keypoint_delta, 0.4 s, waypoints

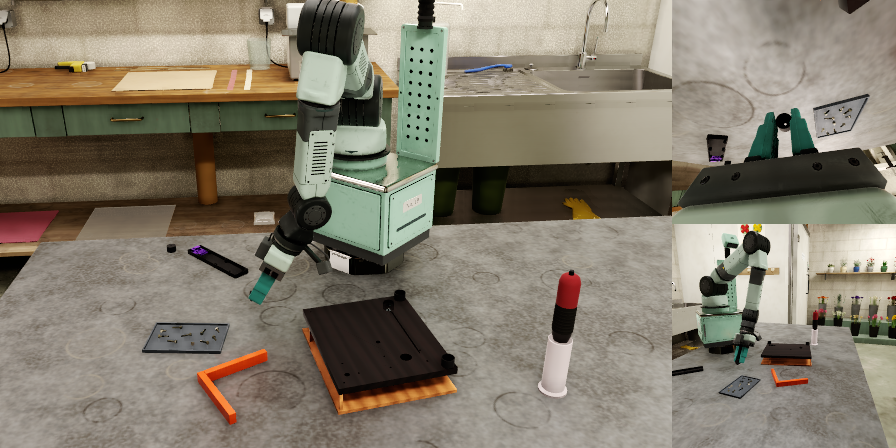R -156 662 1152, -47 88 4, -14 -3 -99, 21. Camera 712, 0 40 92, 100 0 0

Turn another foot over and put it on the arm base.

R504470435588527440597524481
